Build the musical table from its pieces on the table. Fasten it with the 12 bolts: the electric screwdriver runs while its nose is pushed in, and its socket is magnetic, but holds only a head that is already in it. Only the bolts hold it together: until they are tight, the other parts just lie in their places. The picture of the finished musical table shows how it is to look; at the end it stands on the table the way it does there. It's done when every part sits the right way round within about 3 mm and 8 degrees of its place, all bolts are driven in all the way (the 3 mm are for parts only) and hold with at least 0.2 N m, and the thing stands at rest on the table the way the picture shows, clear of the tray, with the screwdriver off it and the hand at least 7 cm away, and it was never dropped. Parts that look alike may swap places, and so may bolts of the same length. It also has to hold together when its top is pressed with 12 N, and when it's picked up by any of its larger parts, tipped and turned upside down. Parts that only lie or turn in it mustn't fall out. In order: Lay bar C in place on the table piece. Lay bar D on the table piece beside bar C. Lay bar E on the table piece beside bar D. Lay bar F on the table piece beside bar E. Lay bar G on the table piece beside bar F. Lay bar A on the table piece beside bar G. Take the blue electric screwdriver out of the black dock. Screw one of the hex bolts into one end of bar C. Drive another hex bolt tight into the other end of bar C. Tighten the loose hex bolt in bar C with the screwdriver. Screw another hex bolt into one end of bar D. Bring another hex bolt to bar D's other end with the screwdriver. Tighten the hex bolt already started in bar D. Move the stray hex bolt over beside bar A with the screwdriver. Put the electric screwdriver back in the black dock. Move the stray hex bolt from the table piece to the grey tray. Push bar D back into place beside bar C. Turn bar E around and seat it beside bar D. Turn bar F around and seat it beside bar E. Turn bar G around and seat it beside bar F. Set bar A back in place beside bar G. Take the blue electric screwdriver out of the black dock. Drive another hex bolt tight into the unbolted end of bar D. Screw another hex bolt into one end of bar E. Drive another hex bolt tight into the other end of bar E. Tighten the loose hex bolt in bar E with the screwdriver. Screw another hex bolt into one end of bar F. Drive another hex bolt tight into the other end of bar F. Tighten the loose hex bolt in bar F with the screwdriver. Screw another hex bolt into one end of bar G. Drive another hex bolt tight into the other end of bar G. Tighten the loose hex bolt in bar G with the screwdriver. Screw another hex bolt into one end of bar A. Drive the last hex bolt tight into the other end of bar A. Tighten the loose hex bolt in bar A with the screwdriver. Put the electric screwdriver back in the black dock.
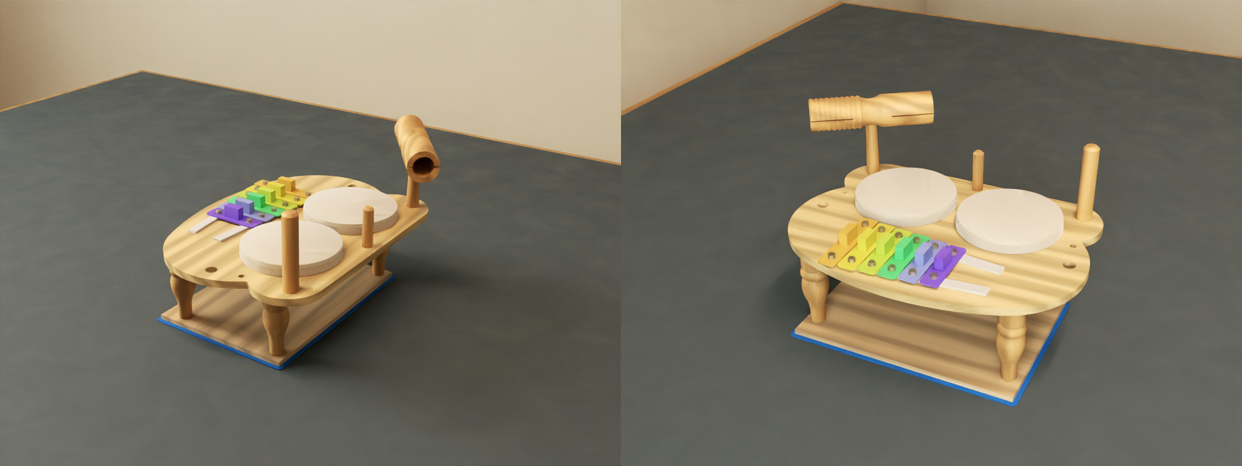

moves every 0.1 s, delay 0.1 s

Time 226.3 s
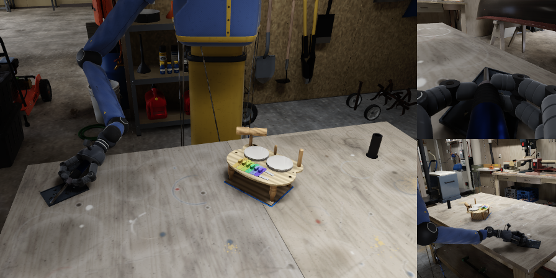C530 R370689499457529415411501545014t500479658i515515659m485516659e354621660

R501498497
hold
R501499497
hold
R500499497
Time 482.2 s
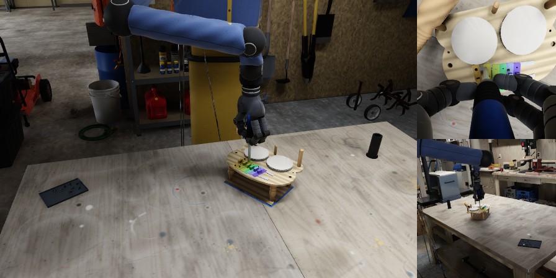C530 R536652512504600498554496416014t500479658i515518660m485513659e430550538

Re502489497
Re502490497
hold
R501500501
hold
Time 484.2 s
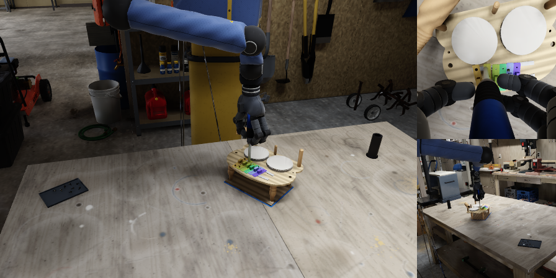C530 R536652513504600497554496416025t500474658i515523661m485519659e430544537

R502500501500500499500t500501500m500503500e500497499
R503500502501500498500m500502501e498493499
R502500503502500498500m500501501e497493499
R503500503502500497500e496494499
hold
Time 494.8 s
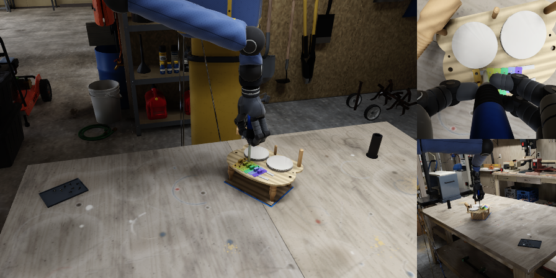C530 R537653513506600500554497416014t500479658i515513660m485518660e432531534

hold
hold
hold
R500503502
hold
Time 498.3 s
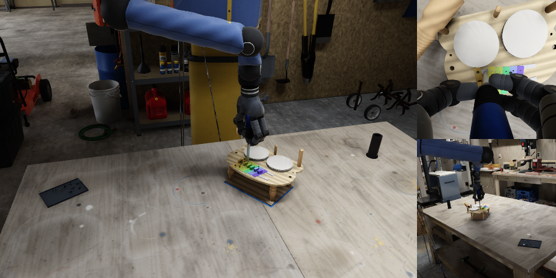C530 R536653514506600500554497416014t500479658i515512659m485519660e429544537

R501498502e502488497
R502497501m500484492e503489497
R502496501e503488497
R501495501e502487497
R501494501e502487497
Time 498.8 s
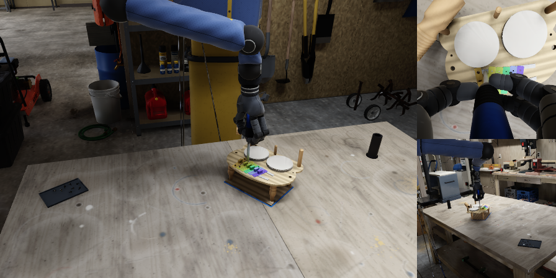C530 R536652514506600500554497416014t500479658i515512660m485519660e430538535

hold
hold
Re501498500
hold
R501498501
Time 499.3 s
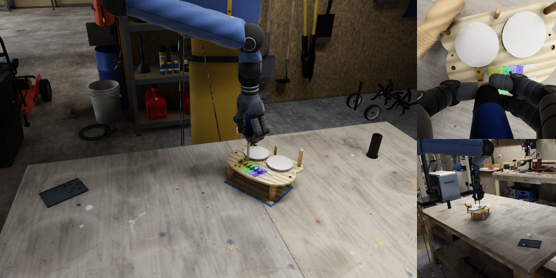C530 R536651514506600500554497416014t500479658i515512660m485519660e430533534

hold
hold
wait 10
R500495501
R500491500
R496488496
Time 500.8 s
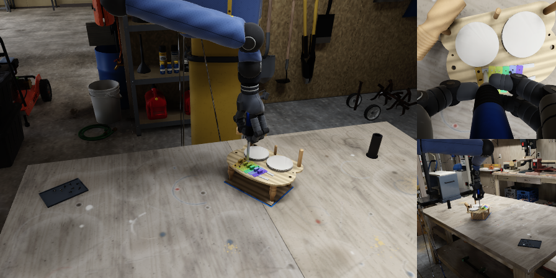C530 R536650514506600500554497416014t500479658i515512660m485519660e430533534

R491489490e494488499
R486492483e495477498
R483496479e494480499
R485500482
R492506493
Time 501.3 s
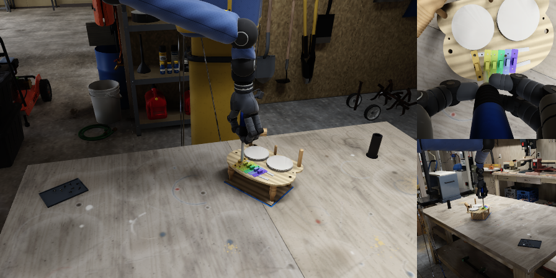C530 R529647506506600500554497416014t500479658i515512660m485519660e427524534

R497507498
R500504500
R502501501
R502499501
hold
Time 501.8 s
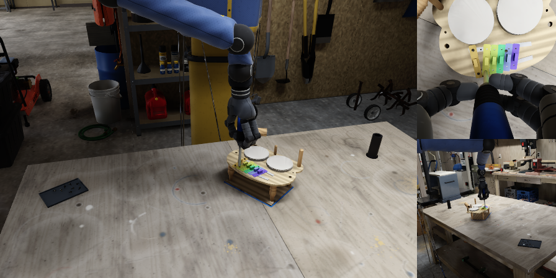C530 R527650504506600500554497416014t500479658i515512660m485519660e426526534

hold
hold
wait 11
R501500501
R501502501
R501504501
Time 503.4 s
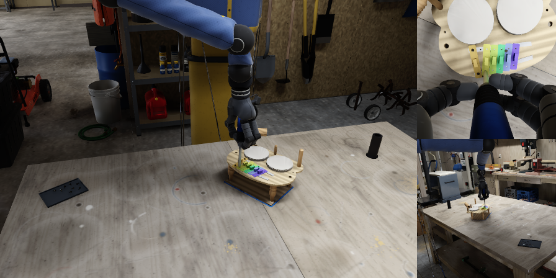C530 R527651504506600500554497416014t500479658i515512660m485519660e426527534

R501504501
hold
hold
R500503501
hold
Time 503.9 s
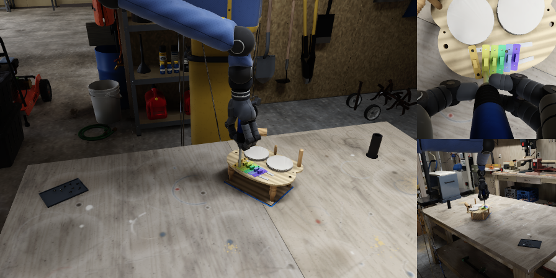C530 R527652504506600500554497416014t500479658i515512659m485519660e426528534

R500502501
hold
R501503501
hold
hold
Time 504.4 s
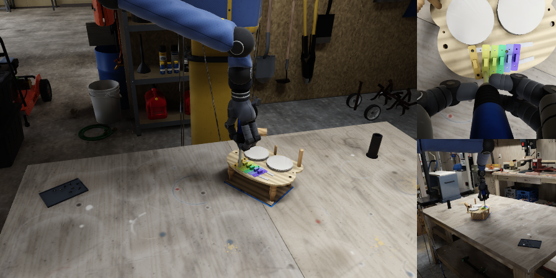C530 R527652504506600500554497416014t500479658i515512659m485519660e426528534

R500503501
hold
hold
R500503501
hold
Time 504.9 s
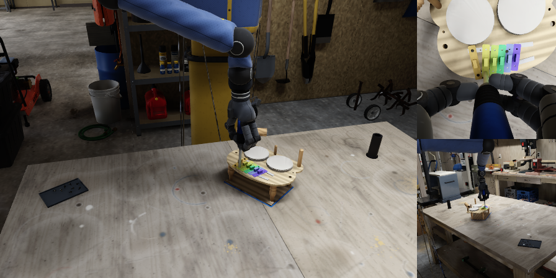C530 R527652504506600500554497416014t500479658i515512659m485519660e426528534

hold
hold
hold
hold
Re489569515
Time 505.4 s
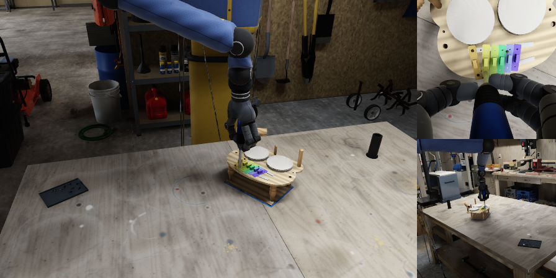C530 R527652504506600500554497416014t500479658i515512659m485519660e426528534

hold
R498502501i500490494e494537509
R498501502i500489493e499501501
R499500502e500490498
R498499502e500490497
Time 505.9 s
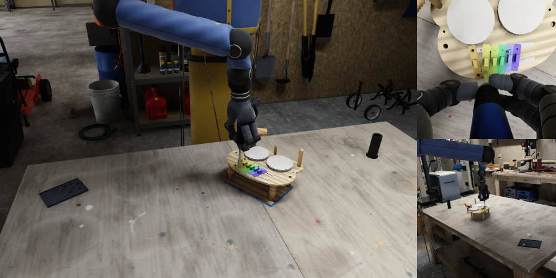C530 R527652504506600500554497416014t500479658i515512659m485519660e423543538

R498498502e501489497
R498498502e503489497
R499497501e504488497
R499496501e505488496
R500495501
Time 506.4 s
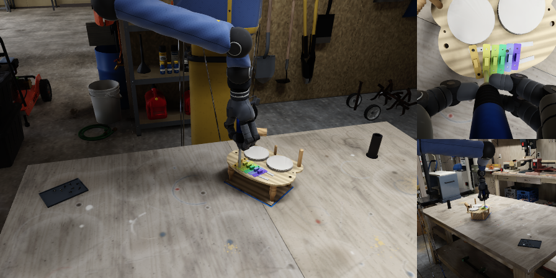C530 R527652504507600500554496416014t500479658i515512659m485519660e423536536

R500494501
hold
hold
R501499501500500501500
hold
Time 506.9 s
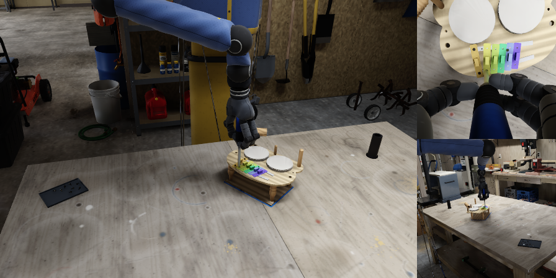C530 R526650504506600500554497416014t500479658i515512659m485519660e423534536

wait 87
Ri500489493
hold
hold
hold
hold
hold
hold
hold
hold
hold
hold
hold
hold
hold
R502497501
R503497501
hold
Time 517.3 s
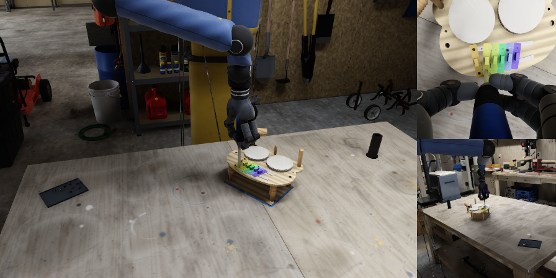C530 R527650504506600500554497416014t500479658i515512659m485519660e424534535

R502499502t500517489
R501500502
R501501501
hold
hold
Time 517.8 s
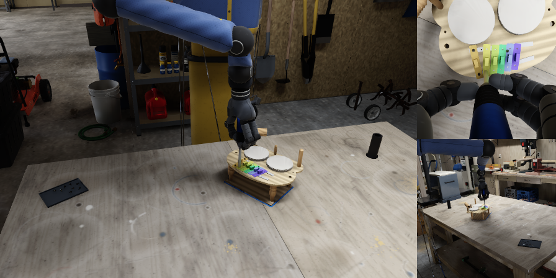C530 R527651504506600500554497416014t500479658i515512659m485519660e424534535

hold
hold
hold
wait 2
R501499502
hold
